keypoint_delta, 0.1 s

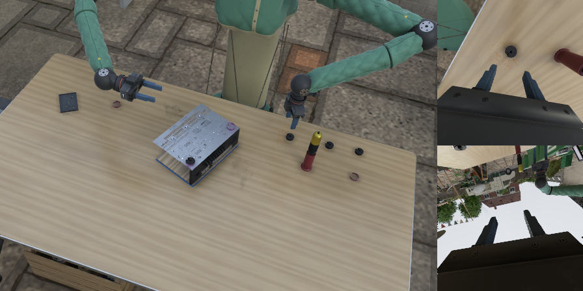R -151 1251 1283, 95 0 -32, 32 0 95, 56. L 413 1436 1349, -1 100 0, 20 0 -98, 56. Base. Camera 1554, 6 77 64, 100 -7 0

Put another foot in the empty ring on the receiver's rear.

R500501500500500499500500499 L512540503488500498514501501 B500500500
